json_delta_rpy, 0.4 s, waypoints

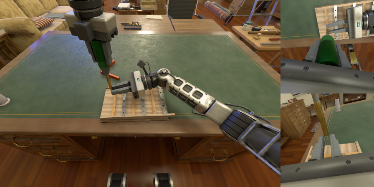R 437 106 104, -17 97 -16, 99 17 0, 16. L 434 118 253, 1 1 -100, -31 -95 -1, 38. Base. Head 0 50. Camera 117 0 462, 64 0 -77, 0 -100 0

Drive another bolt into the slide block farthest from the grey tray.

{"right": {"position": {"x": 2.7, "y": -22.4, "z": 2.9}, "rotation": {"roll": -1.9, "pitch": -0.2, "yaw": -0.5}, "grip": 0.17}, "left": {"position": {"x": -1.5, "y": -1.0, "z": 1.5}, "grip": 0.00}, "head": {"pan": 0.1, "tilt": 0.0}}
